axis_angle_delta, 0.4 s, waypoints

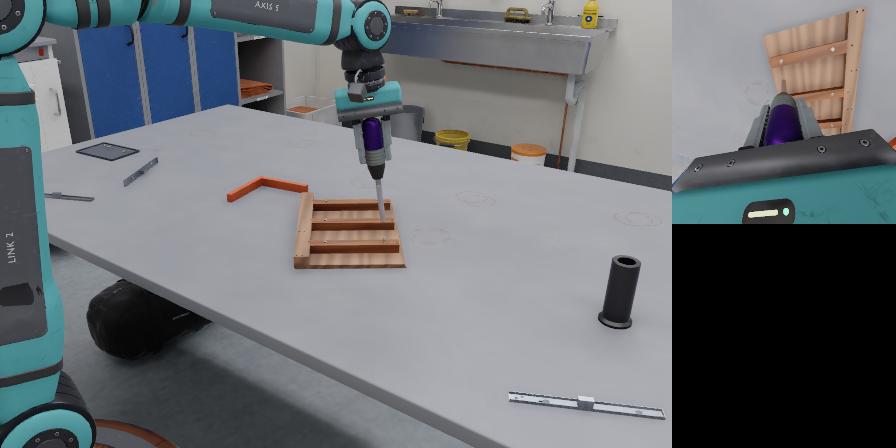R 683 17 179, 11 -7 -99, -84 52 -13, 35. Base. Camera 40 -858 526, 49 77 -41, 84 -54 -1

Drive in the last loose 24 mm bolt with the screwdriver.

position: -0.2 -3.6 -0.1; rotation: 0.49 0.87 -0.01 7.6; gripper: 2.5
base: 0.0 0.0 0.0
